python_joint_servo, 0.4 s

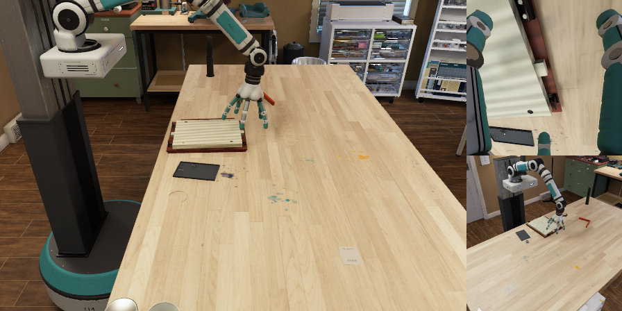R joints -6 64 74 -6 52 75, 656 42 841, -15 -10 -98, 43 -90 3, 158, tips 0 -89 147, 86 -28 147, 52 72 147, -53 72 147, -83 -27 148. Torso joints 775. Base. Camera 629 -1349 1505, -1 86 -52, 100 2 0
arm.servo_j([-0.104, 1.115, 1.287, -0.109, 0.902, 1.310])
arm.gripper.move(0.158)
arm.move_thumb(0.000, -0.089, 0.147)
arm.move_index(0.086, -0.028, 0.147)
arm.move_middle(0.052, 0.072, 0.147)
arm.move_ring(-0.053, 0.072, 0.147)
arm.move_little(-0.083, -0.027, 0.148)
torso.move(0.775)
base.move(0.000, 0.000, 0.000)

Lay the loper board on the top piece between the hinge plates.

arm.servo_j([-0.096, 1.102, 1.308, -0.106, 0.889, 1.374])
arm.move_thumb(0.000, -0.088, 0.146)
arm.move_index(0.084, -0.027, 0.146)
arm.move_middle(0.052, 0.072, 0.146)
arm.move_ring(-0.052, 0.071, 0.146)
arm.move_little(-0.084, -0.027, 0.146)
